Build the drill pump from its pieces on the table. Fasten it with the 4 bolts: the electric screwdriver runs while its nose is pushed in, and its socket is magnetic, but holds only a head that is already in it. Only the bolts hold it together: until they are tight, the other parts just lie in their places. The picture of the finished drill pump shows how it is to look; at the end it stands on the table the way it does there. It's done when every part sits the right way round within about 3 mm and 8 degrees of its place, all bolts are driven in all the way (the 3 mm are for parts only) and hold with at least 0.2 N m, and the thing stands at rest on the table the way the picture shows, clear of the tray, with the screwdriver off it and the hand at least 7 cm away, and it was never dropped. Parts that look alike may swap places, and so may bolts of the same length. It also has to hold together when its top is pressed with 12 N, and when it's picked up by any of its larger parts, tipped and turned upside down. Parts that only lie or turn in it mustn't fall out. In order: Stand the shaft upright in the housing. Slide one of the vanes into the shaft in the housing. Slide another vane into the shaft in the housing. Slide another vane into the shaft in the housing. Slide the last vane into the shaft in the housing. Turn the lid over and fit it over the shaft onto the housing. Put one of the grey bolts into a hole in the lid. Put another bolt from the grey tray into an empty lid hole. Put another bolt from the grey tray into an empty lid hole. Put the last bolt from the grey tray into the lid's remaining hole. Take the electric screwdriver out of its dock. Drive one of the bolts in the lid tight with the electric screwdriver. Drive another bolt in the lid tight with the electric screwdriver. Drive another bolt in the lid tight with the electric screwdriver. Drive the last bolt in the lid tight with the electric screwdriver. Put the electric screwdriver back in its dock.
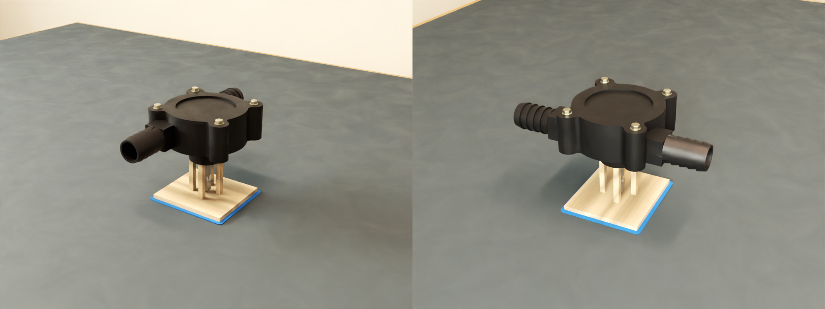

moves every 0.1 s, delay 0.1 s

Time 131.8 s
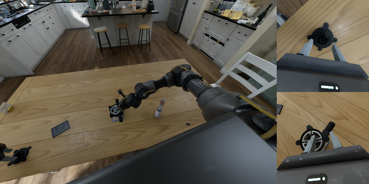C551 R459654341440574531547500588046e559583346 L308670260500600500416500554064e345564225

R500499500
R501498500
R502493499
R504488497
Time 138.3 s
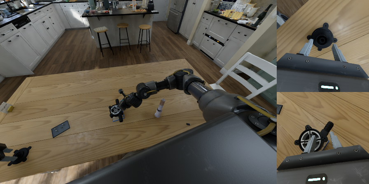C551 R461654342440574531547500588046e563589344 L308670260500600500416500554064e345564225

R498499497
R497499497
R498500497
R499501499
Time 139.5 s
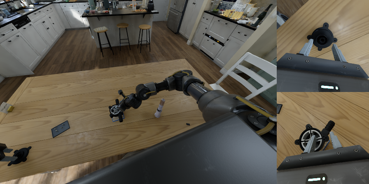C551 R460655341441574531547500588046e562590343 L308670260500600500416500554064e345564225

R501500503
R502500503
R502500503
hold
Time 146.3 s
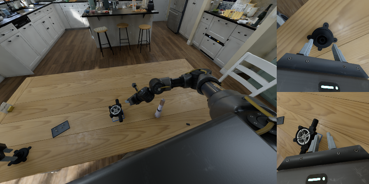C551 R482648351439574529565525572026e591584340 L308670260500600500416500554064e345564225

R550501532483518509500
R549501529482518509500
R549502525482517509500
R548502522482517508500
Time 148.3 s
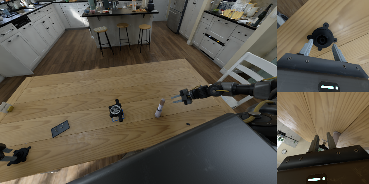C551 R570657352430570515532550419026e643562301 L308669260500600500416500554064e345564224

R535509452480516505500
R534509451480516505500
R533510450480516505500
R531509453482514504500
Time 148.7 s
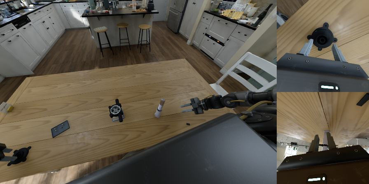C551 R585660333428568512508526404026e647555294 L308669260500600500416500554064e345564225

R527509460485512503500
R521511469488509503500
R513517479492506502500
R507522488496503501500
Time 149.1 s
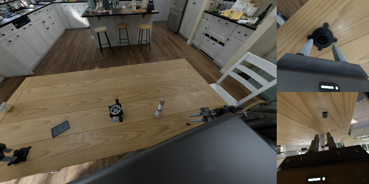C551 R596664316427567510490504401026e648553291 L308669260500600501416500554064e345564225

R503522495
R501517499499500500500
R500509500
hold
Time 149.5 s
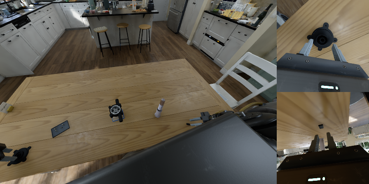C551 R598672313426567509487500401026e647560293 L308669260500600500416500554064e345564224

hold
hold
hold
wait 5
R500502500500501500500
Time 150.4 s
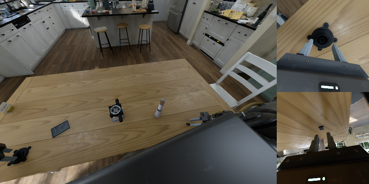C551 R598673313427567509487500401026e647560293 L308669260500600500416500554064e345564225

R500503500500502500500
R500505500500502500500
R501505500501502500500
R501505500501503500500
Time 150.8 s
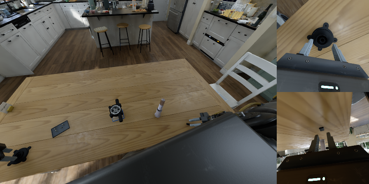C551 R598674313427567511485500401026e647561293 L308669260500600500416500554064e345564225

R501505500
R500505500
R500505500
R500506500
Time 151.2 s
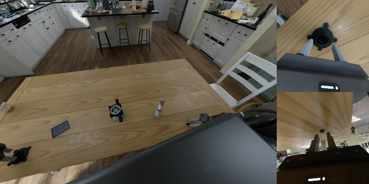C551 R598676313427567513483501402026e646564293 L308669260500600500416500554064e345564225

R500506500
R500505500
R500503500
R500503500
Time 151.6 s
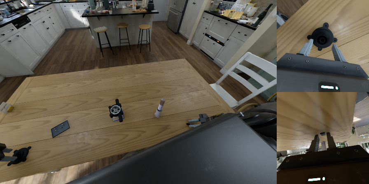C551 R598678313427567513483501401026e646566294 L308669260500600500416500554064e345564225

R500503500
R500500500
hold
hold
hold
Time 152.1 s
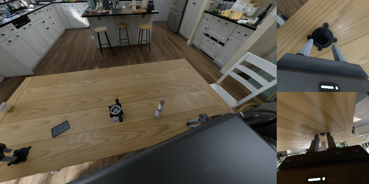C551 R598679313427567513483501402026e646566294 L308669260500600500416500554064e345564225

hold
hold
hold
hold
hold
hold
R500500500500500500474
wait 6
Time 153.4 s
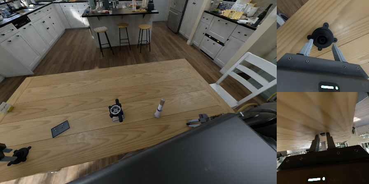C551 R598679313427567513483501402016e646566294 L308669260500600500416500554064e345564225

hold
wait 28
R500497500
R500491500
R499483500
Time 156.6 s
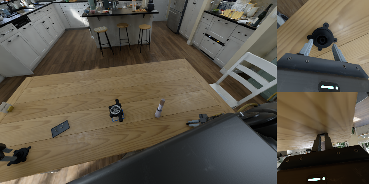C551 R598678313427567513483501402013e646566294 L308669260500600500416500554064e345564225

R497475500500498500500
R491471500501494500500
R484470502502489500500
R475468503502482500500
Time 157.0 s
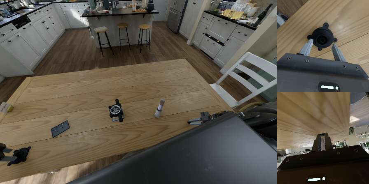C551 R597669313427567511486501401013e647557292 L308669260500600500416500554064e345564225

R465463505503476500500
R459458505504472502500
R456455504505470503500
R455455504506469505500
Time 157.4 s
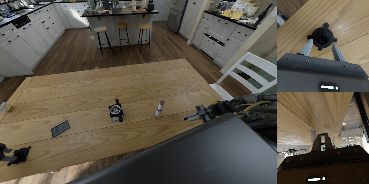C551 R584655315426567492516506401013e648550291 L308669260500600500416500554064e345564225

R455456504507470506500
R454458505508471508500
R454461506508472509500
R453464506509474510500
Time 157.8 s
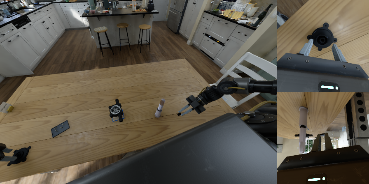C551 R566637316429563469553518417013e646553296 L308669260500600500416500554064e345564225

R453467505510475511500
R453471504511477512500
R454475504512479512500
R454479504514481512500e472516534
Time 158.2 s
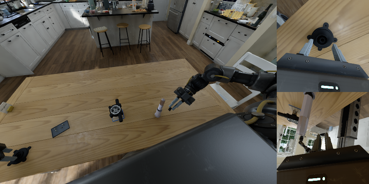C551 R547624318434559453574538444013e638564309 L308669260500600500416500554064e345564225

R454483505516483512500
R454486505517484513500
R455490505518486512500
R455494504520487512500
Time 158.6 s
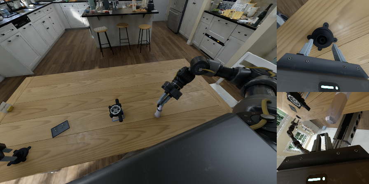C551 R528616320437558449576559474013e626570322 L308669260500600500416500554064e345564224

R455499504522488511500
R454503504524489510500
R454506505526491509500
R454510506527492508500
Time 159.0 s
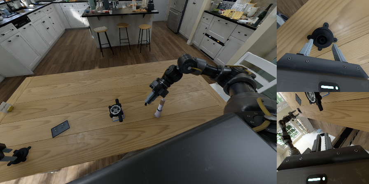C551 R509615321436563455567574508013e612575332 L308669260500600500416500554064e345564224

R455514506528493506500
R455517505530494505500
R455520505532494503500
R455523504533495501500
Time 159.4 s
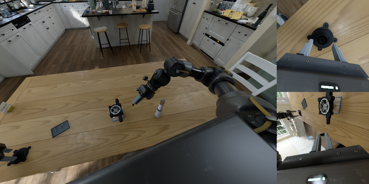C551 R491620324434570474557570543013e597581339 L308669260500600500416500554064e345564224

R455524505534495499500
R455527505534496497500e438516507
R457528505533497495500
R461527504531498494500
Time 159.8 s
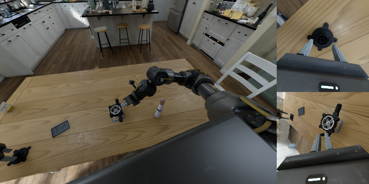C551 R472630325435576503552542574013e574588343 L308669260500600500416500554064e345564224

R467524503526498493500
R475521503520499494500
R484522502513500495500
R493522501507500497500
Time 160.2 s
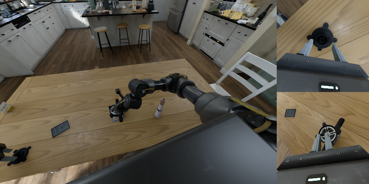C551 R458640327441575529551507586013e552594341 L308669260500600500416500554064e345564225

R498519500503500499500
R500513500
hold
hold
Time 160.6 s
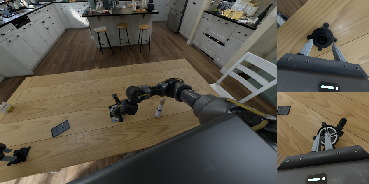C551 R455647327442574534551500586013e551600338 L308669260500600500416500554064e345564224

R501500500
hold
hold
hold
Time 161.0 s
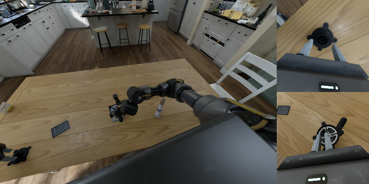C551 R456648327442574534551501586013e552600337 L308669260500600500416500554064e345564225

hold
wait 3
R500502500
R500504500
R500506500501500499500
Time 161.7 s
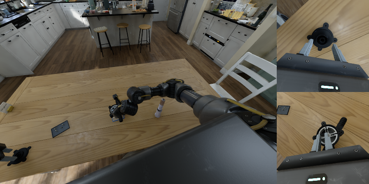C551 R456648327442574534551501586013e552600337 L308669260500600500416500554064e345564225

R500506500
R500505499
R500504499
R500504499
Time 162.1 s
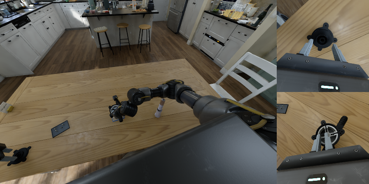C551 R455650327443575535551499586013e552601337 L308669260500600500416500554064e345564225

R500504500
R499503499
hold
R498501497
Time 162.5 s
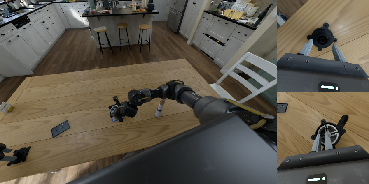C551 R455652327443575535551499586013e553602336 L308669260500600500416500554064e345564225

R498500496
R498500495
R498500496
R499500496500498500500
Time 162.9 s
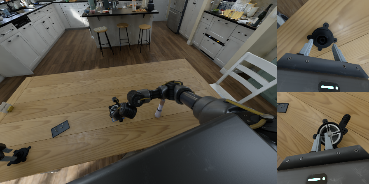C551 R454652325443575535551499586013e551603336 L308669260500600500416500554064e345564225

R499500497500497500500
R500500497500496500500
R500500497500495500500
R500500498
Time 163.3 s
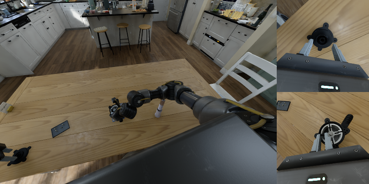C551 R454652324442575532547499588013e552603336 L308669260500600500416500554064e345564225

hold
hold
hold
hold
R500500499500500501533
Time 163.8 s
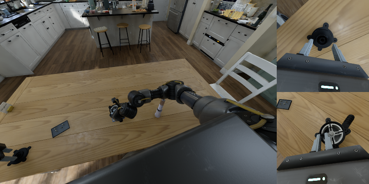C551 R454652323441575531546499589013e552602336 L308669260500600500416500554064e345564225

hold
R501500500500500500500
hold
hold
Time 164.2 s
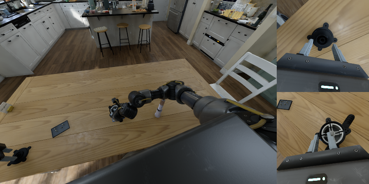C551 R454652323441574531546500589036e553603336 L308669260500600500416500554064e345564225

hold
R499500500
R497499499
R496499499
R496499499
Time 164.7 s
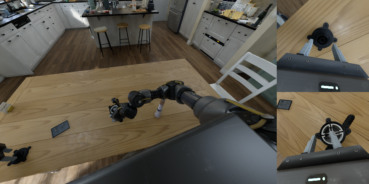C551 R453652323441574531546499589046e552602336 L308669260500600500416500554064e345564225

R496499499
R495499499
R495499499
R496499499
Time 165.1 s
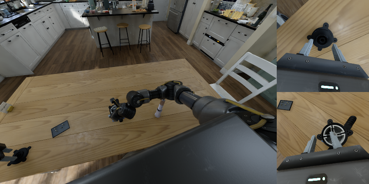C551 R452652323441574531546499589046e550602336 L308669260500600500416500554064e345564225

R496500499
R498502500
R500503500
R501504500
